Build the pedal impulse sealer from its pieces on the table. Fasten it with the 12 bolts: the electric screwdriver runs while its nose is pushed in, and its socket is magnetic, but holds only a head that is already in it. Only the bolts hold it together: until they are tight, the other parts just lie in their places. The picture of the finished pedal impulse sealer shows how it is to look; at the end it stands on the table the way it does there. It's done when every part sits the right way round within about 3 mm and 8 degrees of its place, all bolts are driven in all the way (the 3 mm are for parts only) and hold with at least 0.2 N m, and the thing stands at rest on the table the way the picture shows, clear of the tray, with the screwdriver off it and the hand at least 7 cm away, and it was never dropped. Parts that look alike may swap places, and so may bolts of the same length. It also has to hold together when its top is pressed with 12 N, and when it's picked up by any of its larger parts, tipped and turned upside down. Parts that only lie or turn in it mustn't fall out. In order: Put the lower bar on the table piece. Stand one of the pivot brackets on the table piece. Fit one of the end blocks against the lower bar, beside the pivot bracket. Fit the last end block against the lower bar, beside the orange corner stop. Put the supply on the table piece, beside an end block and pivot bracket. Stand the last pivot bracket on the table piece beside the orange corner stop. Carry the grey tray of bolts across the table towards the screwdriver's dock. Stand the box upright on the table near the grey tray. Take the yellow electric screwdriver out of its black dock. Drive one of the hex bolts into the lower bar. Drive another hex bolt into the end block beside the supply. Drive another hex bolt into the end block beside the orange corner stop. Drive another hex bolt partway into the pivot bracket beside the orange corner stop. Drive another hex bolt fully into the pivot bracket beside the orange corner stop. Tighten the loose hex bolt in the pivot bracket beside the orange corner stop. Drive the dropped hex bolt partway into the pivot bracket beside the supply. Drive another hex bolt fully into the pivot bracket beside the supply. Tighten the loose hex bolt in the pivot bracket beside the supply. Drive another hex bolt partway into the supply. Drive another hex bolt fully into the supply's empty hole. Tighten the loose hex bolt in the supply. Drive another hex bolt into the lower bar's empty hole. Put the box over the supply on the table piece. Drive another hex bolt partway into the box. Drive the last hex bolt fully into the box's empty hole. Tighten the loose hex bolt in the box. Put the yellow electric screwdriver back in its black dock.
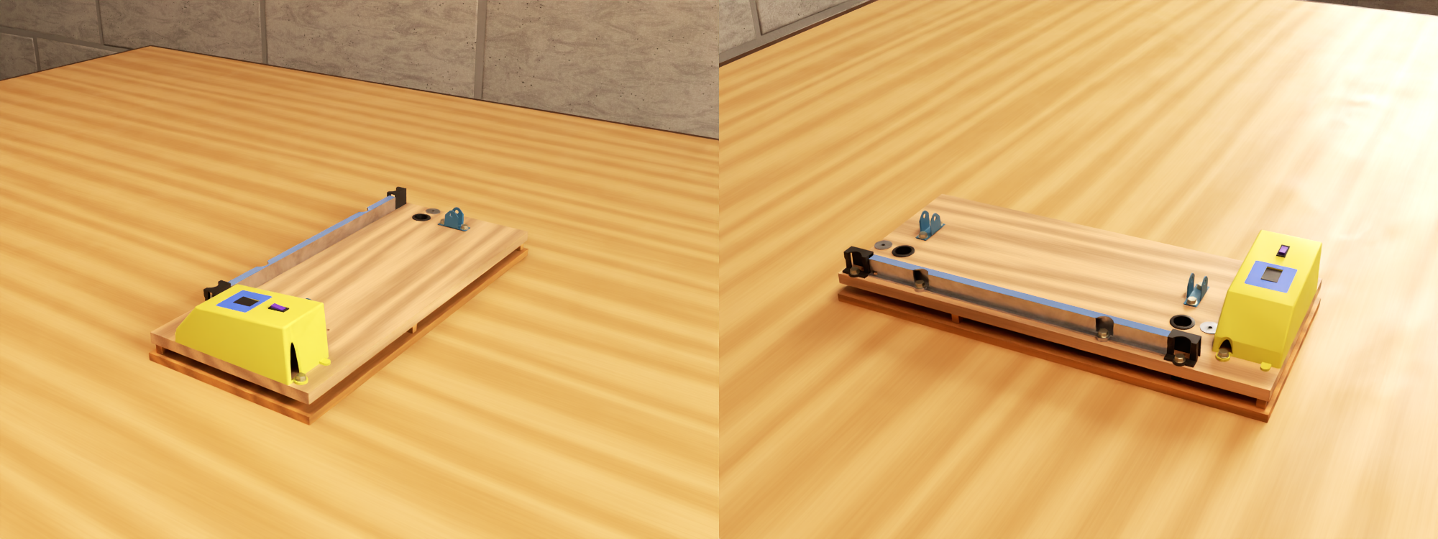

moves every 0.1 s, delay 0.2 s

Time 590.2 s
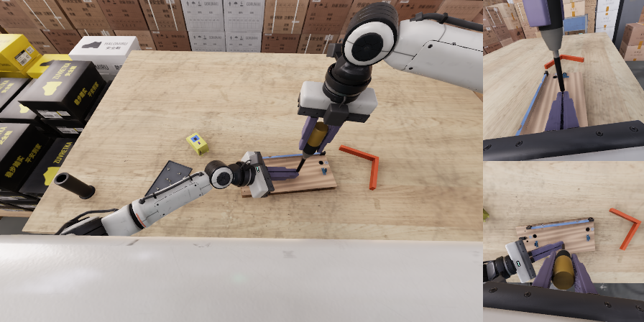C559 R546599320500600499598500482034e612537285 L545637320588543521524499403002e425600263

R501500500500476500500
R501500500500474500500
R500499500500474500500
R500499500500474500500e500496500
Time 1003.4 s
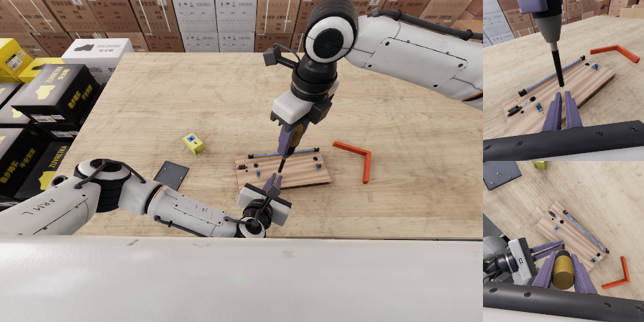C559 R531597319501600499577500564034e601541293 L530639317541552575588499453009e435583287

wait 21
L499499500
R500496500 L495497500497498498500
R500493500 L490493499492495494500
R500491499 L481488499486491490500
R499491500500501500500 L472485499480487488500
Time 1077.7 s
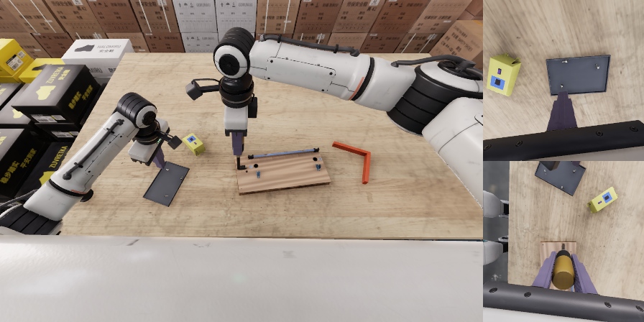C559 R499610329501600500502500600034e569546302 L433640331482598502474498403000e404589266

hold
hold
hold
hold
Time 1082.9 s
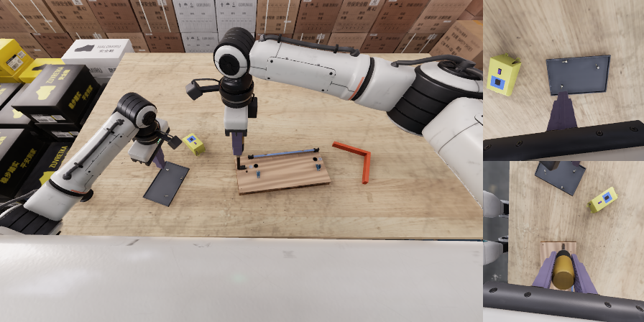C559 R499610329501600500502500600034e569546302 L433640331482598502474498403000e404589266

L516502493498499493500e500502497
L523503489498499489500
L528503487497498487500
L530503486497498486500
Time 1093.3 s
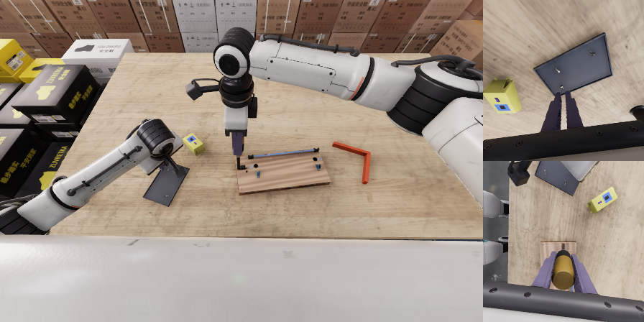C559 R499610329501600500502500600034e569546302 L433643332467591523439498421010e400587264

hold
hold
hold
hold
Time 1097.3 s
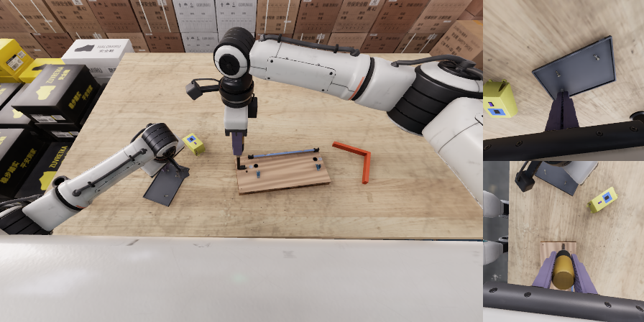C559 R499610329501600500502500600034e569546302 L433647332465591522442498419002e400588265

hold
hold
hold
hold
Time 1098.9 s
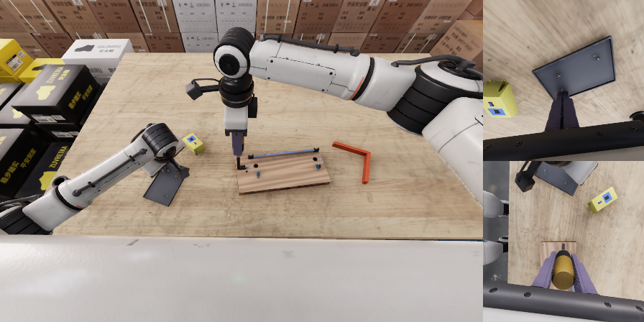C559 R499610329501600500502500600034e569546302 L433647332465591522442498419002e400588265

hold
hold
hold
hold
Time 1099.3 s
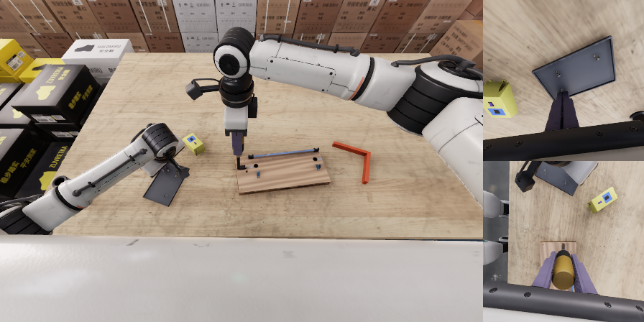C559 R499610329501600500502500600034e569546302 L433647332465591522442498419002e400588265

hold
hold
hold
hold
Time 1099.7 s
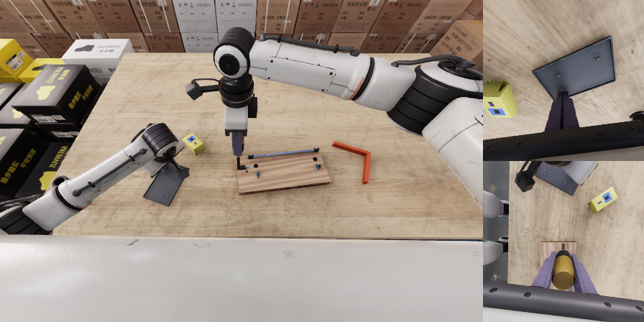C559 R499610329501600500502500600034e569546302 L433647332465591522442498419002e400588265

hold
hold
hold
hold
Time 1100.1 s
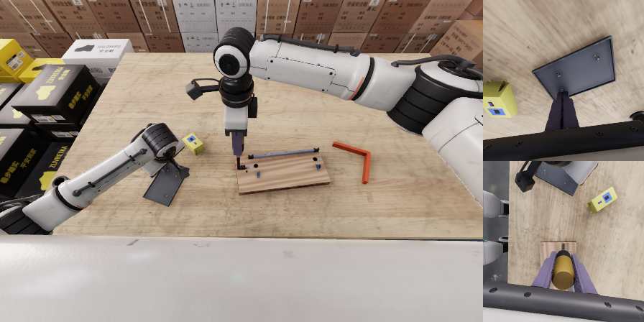C559 R499610329501600500502500600034e569546302 L433647332465591522442498419002e400588265

hold
hold
hold
hold
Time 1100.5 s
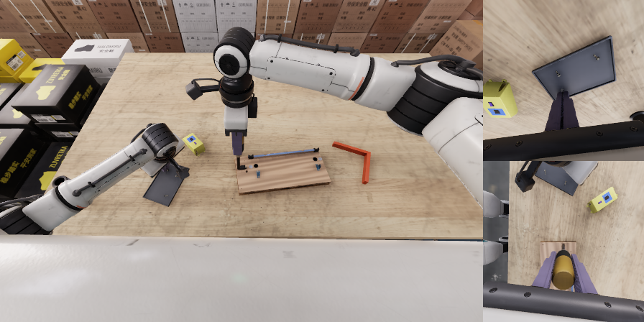C559 R499610329501600500502500600034e569546302 L433647332465591522442498419002e400588265

hold
hold
hold
hold
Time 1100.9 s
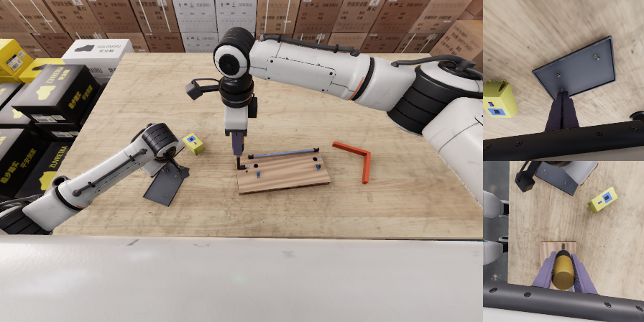C559 R499610329501600500502500600034e569546302 L433647332465591522442498419002e400588265

hold
hold
hold
hold
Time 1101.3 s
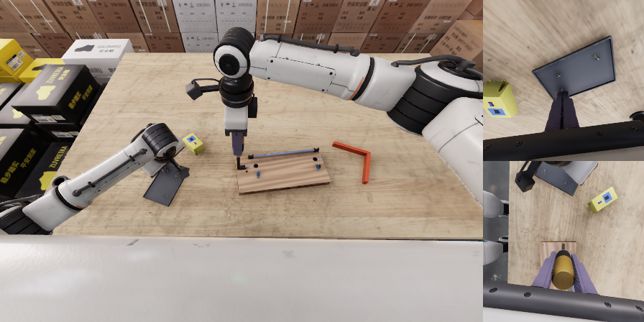C559 R499610329501600500502500600034e569546302 L433647332465591522442498419002e400588265

hold
hold
hold
hold
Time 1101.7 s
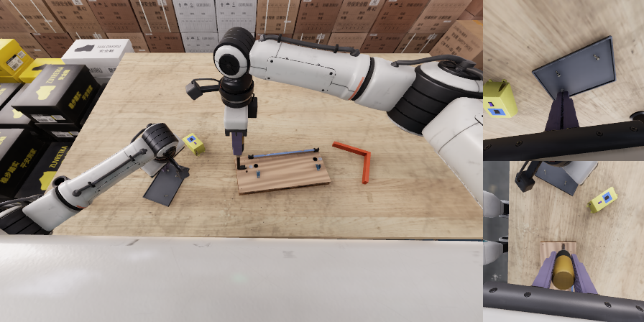C559 R499610329501600500502500600034e569546302 L433647332465591522442498419002e400588265

hold
hold
hold
hold
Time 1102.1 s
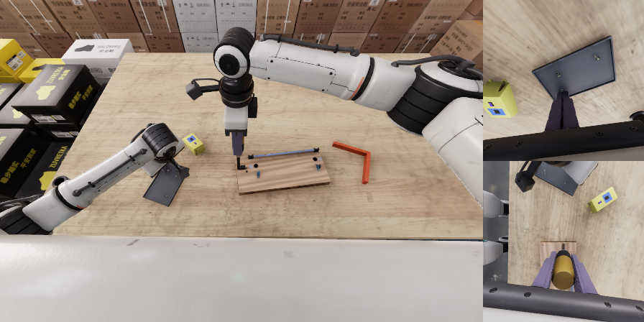C559 R499610329501600500502500600034e569546302 L433647332465591522442498419002e400588265

L501499500499501500500
L501496499499502500500
L503491497499507500500
L505488493497515501500
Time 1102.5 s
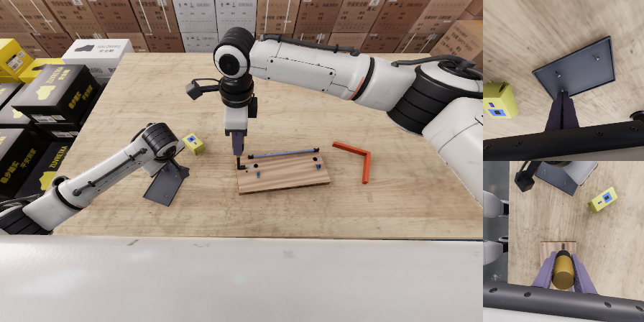C559 R499610329501600500502500600034e569546302 L433646332466591522441497419002e401588265

L510487487495523503500
L514487483495530504500
L517486481495534504500
L520486480495535505500
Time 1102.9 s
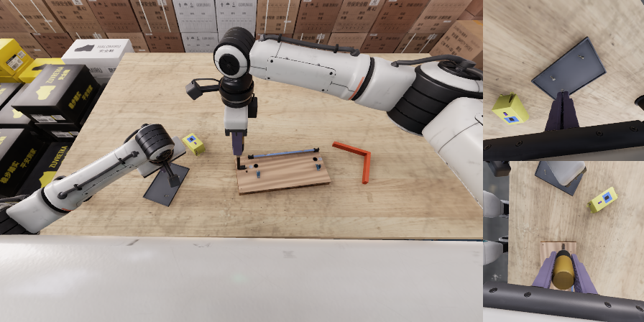C559 R499610329501600500502500600034e569546302 L437641328470592527421492439002e397585264

L522488481495534506500
L523492482496534507500e495491505
L525495484497535507500
L526498485498535507500
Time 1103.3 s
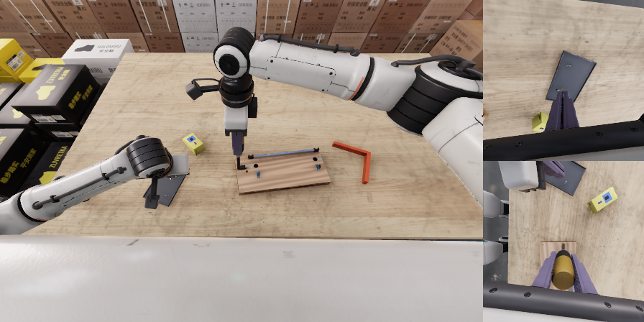C559 R499610329501600500502500600034e569546302 L446635319478591534402481489002e391581263

L527500485499534508500
L529500486501534509500
L530499488501534509500
L531499489501534510500e511498515
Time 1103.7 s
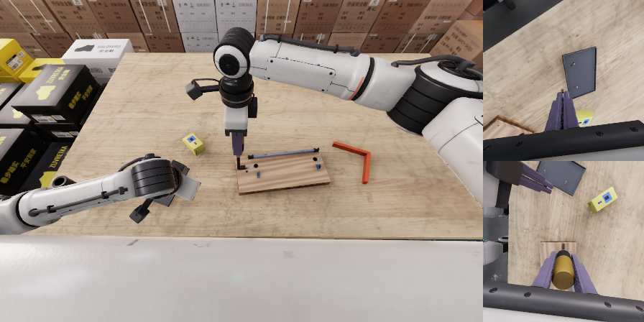C559 R499610329501600500502500600034e569546302 L458635312488590542414469540002e391579266

L532500491503534511500
L532500493504533511500
L533499495504533511500
L533499497504533512500
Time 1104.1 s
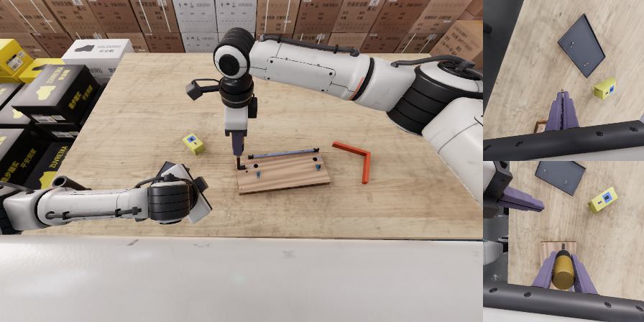C559 R499610329501600500502500600034e569546302 L470635308496587548446457572002e396579272

L533499498506532513500e522495522
L533500500507532513500
L533500502507532513500
L532499504508531514500
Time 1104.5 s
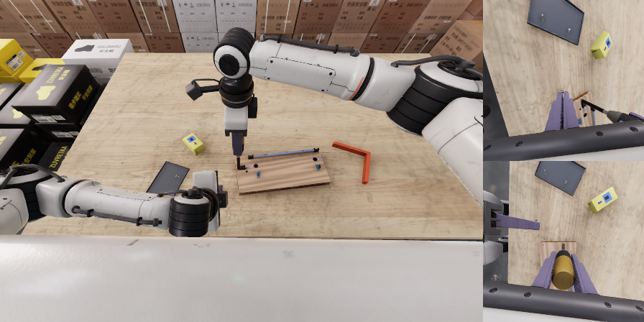C559 R499610329501600500502500600034e569546302 L486634306507583556503444583002e406578280

L532499506509531515500
L532499507510531515500e527485521
L531499509510530516500
L530499511511529516500
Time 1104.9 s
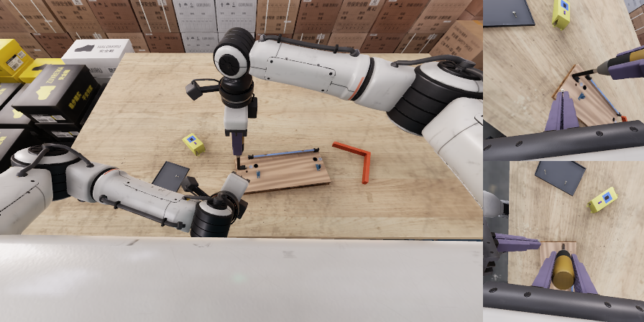C559 R499610329501600500502500600034e569546302 L501634308517578561552441561002e417575289

L529500512512529516500
L528502513513528517500
L527504514514527518500
L525506515514527518500
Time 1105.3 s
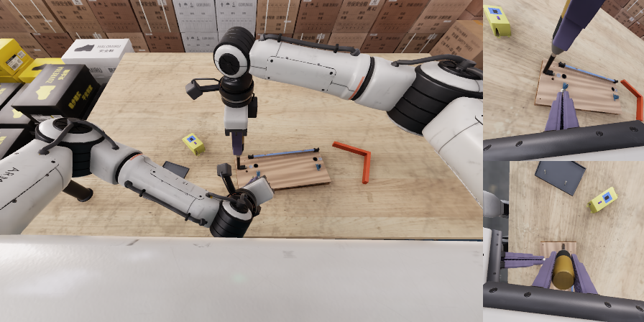C559 R499610329501600500502500600034e569546302 L514634313526572565585452519002e429567297

L523506516514526518500e528480508
L521506516515525518500
L517508514513521516500
L512509511510515512500
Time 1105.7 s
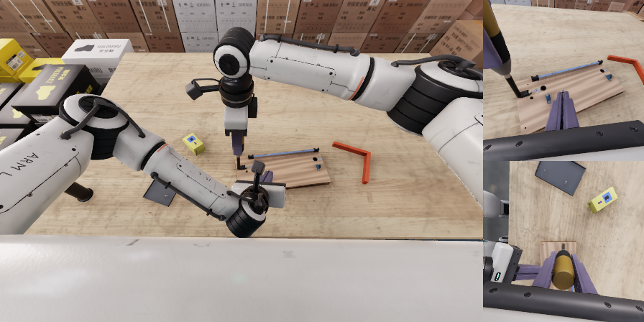C559 R499610329501600500502500600034e569546302 L525637320534565568594479473002e442559301

L507509506506509507500
L503508502502504503500e500508498
Re501497500 L501506500
R500499500 L500503500e494509497
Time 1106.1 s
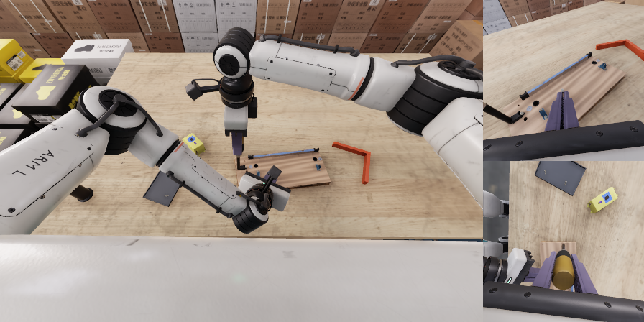C559 R499610329501600500502500600034e569546302 L529641324538561569588499453002e450556302

R500496500
R500493500
R500488500
R500486500
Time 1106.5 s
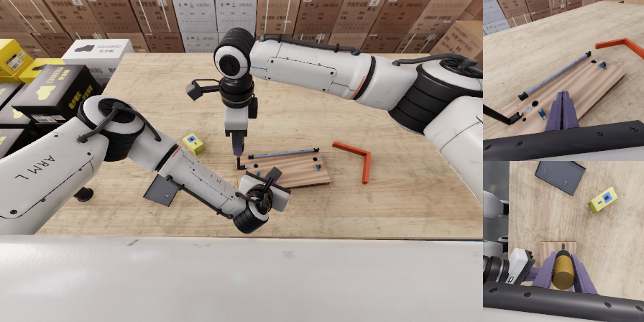C559 R499610329501600500502500600034e570546302 L530642324538561570588499453002e448559301

R501488501
R504491501
R509494501
R514497502
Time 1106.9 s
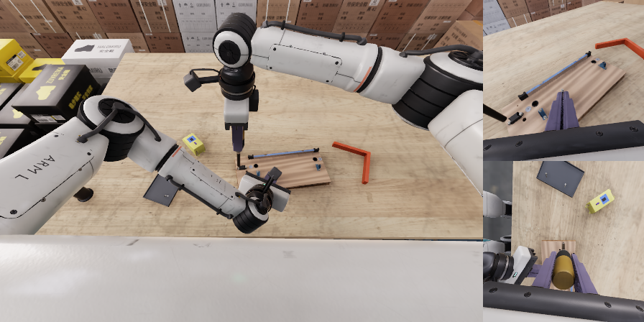C559 R500605329501600500502500600034e570543303 L530642324538561570588499453002e448559301

R514502502
R510507501
R505508501
R501506500
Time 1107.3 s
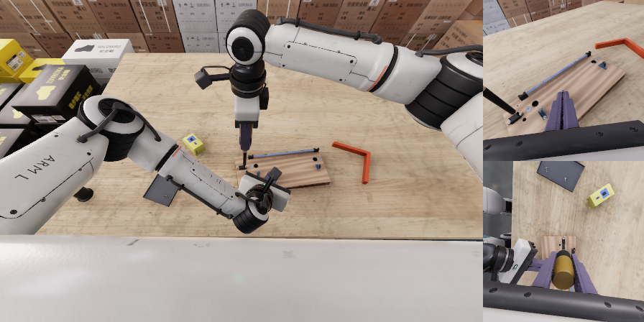C559 R505605330500600500502500600034e574543302 L530642324538561570588499453002e448559301

R500503500
hold
hold
hold
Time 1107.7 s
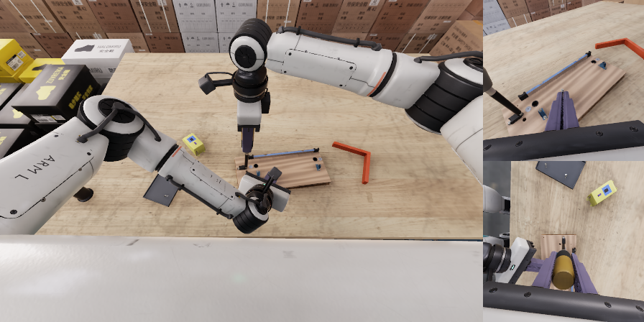C559 R506607330501600499502501600034e575545302 L530642324538561570588499453002e448559301

hold
hold
hold
hold
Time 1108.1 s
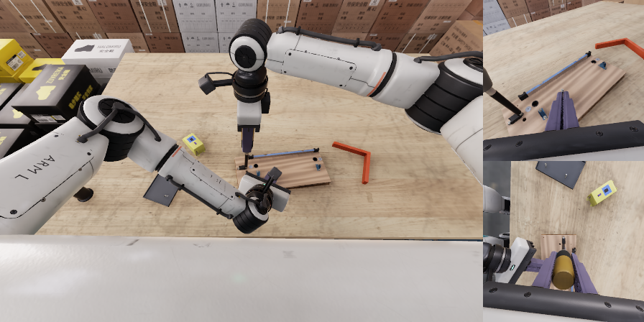C559 R506607330501600500502500600034e575545302 L530642324538561570588499453002e448559301

hold
hold
hold
hold
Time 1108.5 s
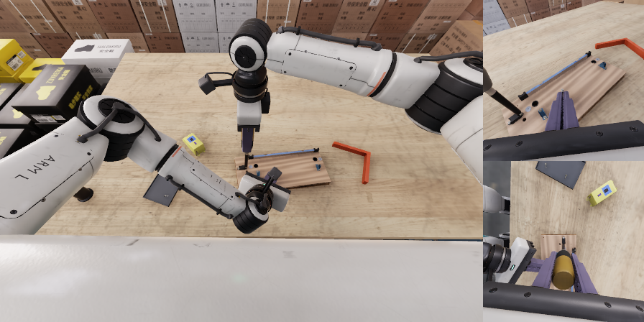C559 R506607330501600500502500600034e575545302 L530642324538561570588499453002e448559301

R500501501
R500503501
R500504500
R500504500
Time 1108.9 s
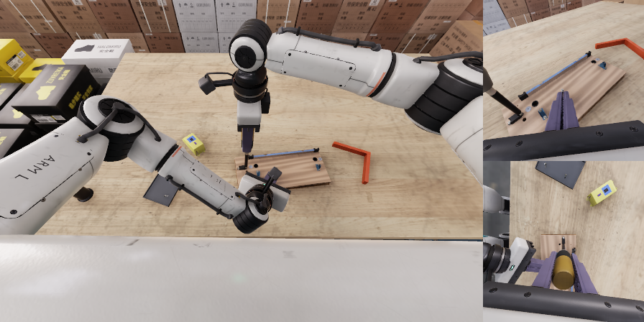C559 R506608330501600500502500600034e575545302 L530642324538561570588499453002e448559301

R500504501
R501505501
hold
R500505501
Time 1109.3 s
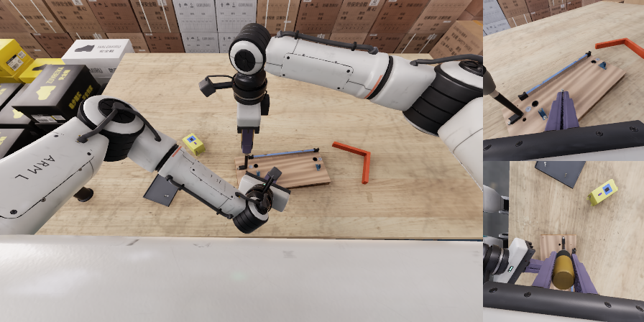C559 R506609330501600499502501600034e575546302 L530642324538561570588499453002e448559301

hold
R499504500
R500503499
hold
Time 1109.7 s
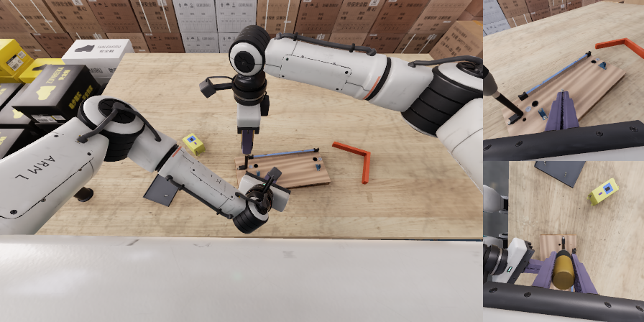C559 R506610330501600499502501600034e575546302 L530642324538561570588499453002e448559301

R501503500
hold
R501501500
R500500500
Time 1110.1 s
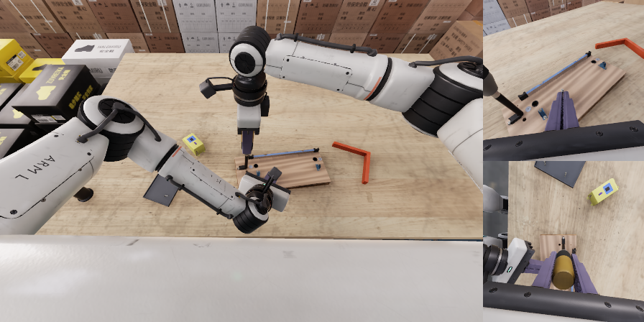C559 R506610330501600500502500600034e575546302 L530642324538561570588499453002e448559301

R500500500
hold
hold
hold
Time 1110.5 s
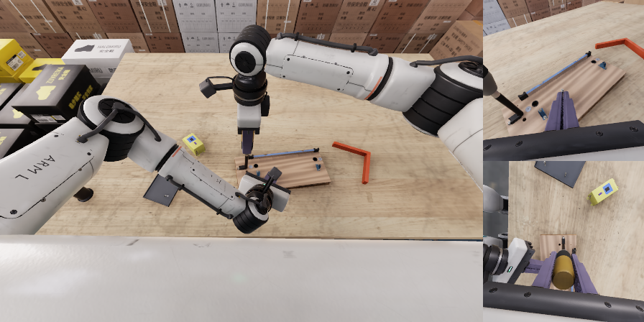C559 R506610330501600500502500600034e575546302 L530642324538561570588499453002e448559301

hold
hold
R500503500
R500506500
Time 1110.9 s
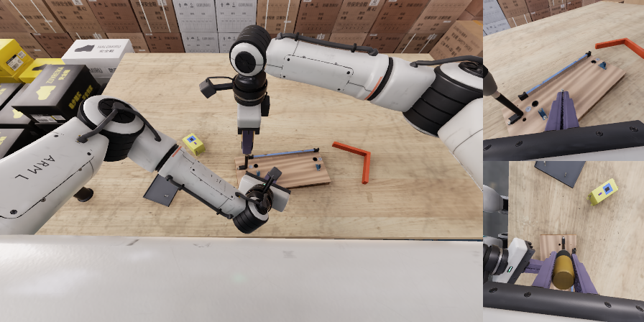C559 R506610330501600500502500600034e575546302 L530642324538561570588499453002e448559301

R500506500
hold
R500504500
hold
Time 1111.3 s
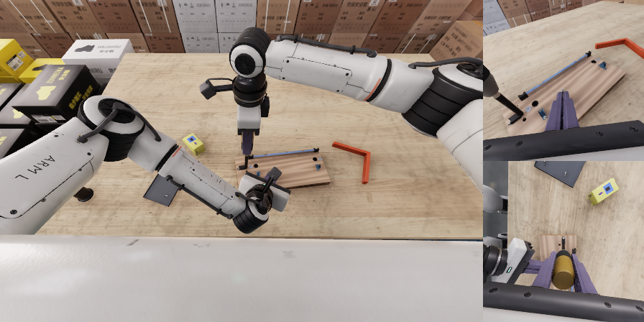C559 R506611330501600500502500600034e575546302 L530642324538561570588499453002e448559301

R500505500
hold
hold
hold
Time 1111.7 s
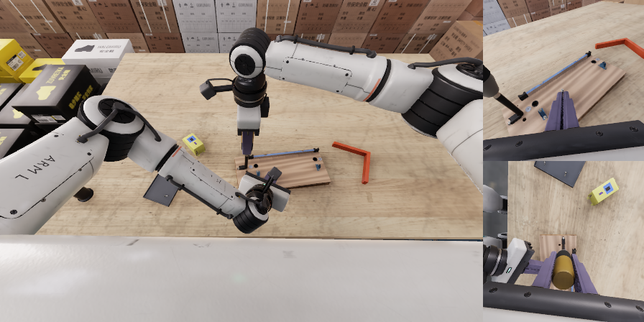C559 R506611330501600500502500600034e575547302 L530642324538561570588499453002e448559301

hold
hold
hold
hold
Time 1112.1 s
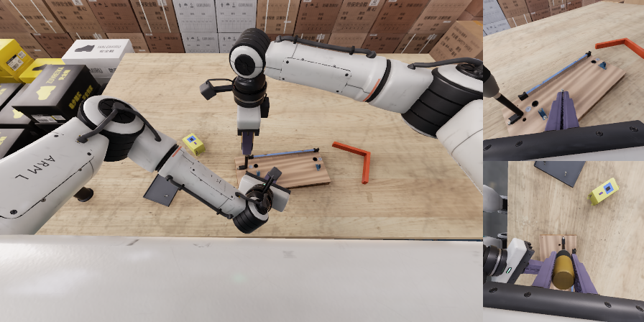C559 R506611330501600500502500600034e575547302 L530642324538561570588499453002e448559301

R500504500
hold
hold
R500504500
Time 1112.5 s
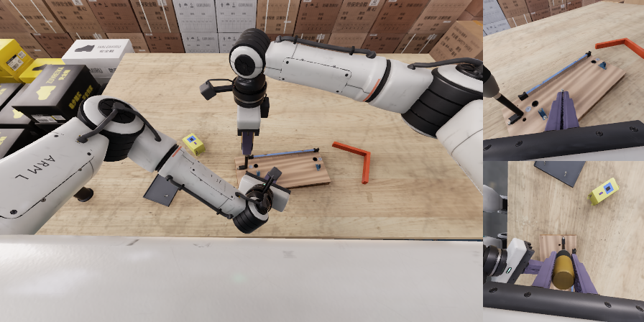C559 R506611330501600500502500600034e575547302 L530642324538561570588499453002e448559301

hold
hold
hold
hold
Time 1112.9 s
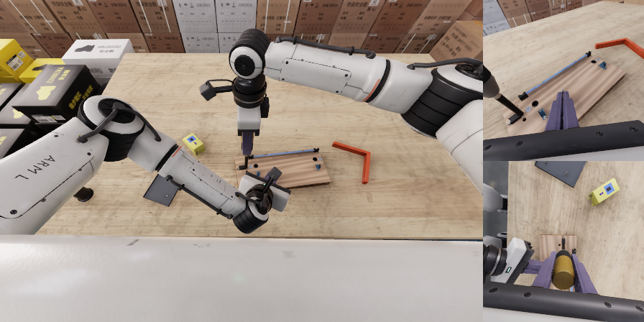C559 R506611330501600500502500600034e575547302 L530642324538561570588499453002e448559301

R501502500
R501499500
R501498500
hold
hold
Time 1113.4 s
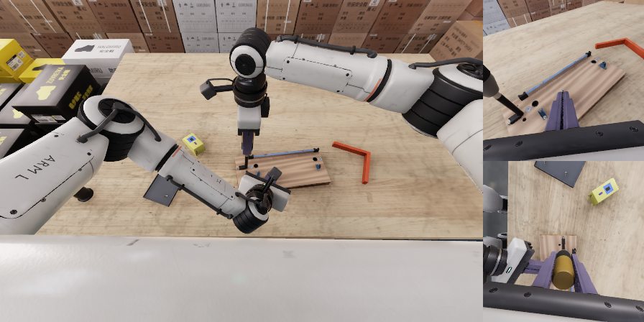C559 R506610330501600500502500600034e575546302 L530642324538561570588499453002e448559301

hold
hold
hold
hold
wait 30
